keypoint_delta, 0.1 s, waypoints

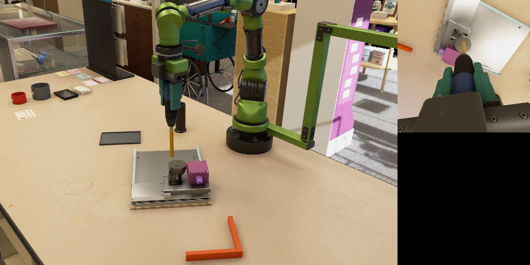R -67 381 966, 1 100 0, -66 0 75, 32. Camera 658, 1 44 90, 100 -2 0

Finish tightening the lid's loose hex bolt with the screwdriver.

R583493479491501508504500493
